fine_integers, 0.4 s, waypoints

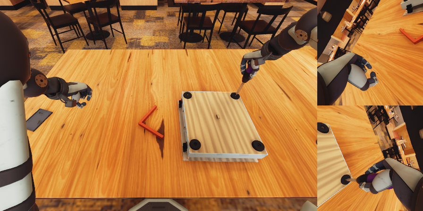R 593 -357 206, -5 -16 -99, 96 26 -9, 25, tips 13 15 104, 17 51 106, 4 53 106, -10 46 103. L 475 268 161, 0 0 -100, -97 26 0, 4, tips 14 -27 91, 15 -51 91, 6 -36 62, -8 -34 55. Base. Head 0 50. Camera 131 -1 556, 64 0 -77, 0 -100 0
59286,-35722,20613,18587,24439,-2458,2464,1297,1511,10431,1734,5142,10561,448,5327,10551,-1041,4617,10260,47476,26825,16112,19105,-24933,-90,430,1441,-2690,9056,1496,-5129,9135,554,-3632,6202,-810,-3380,5507,0,0,0,-7,8718

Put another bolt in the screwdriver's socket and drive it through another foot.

59309,-35708,20923,18576,24427,-2447,985,1324,3622,9845,1675,4091,10178,454,4321,10134,-1039,4603,10255,47443,26843,16139,19101,-24928,-65,427,1448,-2696,9056,1534,-5069,9217,552,-3620,6128,-812,-3380,5517,-5,22,3,-6,8721
